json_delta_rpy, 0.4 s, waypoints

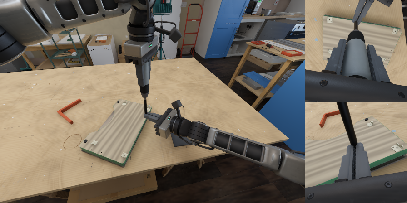R 454 50 110, 49 84 -22, 87 -50 0, 2. L 458 56 285, 0 0 -100, -95 32 0, 32. Base. Head 4 42. Camera 124 6 489, 74 5 -67, 7 -100 0

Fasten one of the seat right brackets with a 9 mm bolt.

{"right": {"position": {"x": -0.6, "y": -0.4, "z": 0.5}, "rotation": {"roll": 0.2, "pitch": -0.1, "yaw": -0.1}, "grip": 0.14}, "left": {"position": {"x": -1.8, "y": -0.2, "z": 1.0}, "rotation": {"roll": 0.0, "pitch": 0.3, "yaw": 0.0}, "grip": 0.00}, "head": {"pan": -0.1, "tilt": 0.0}}
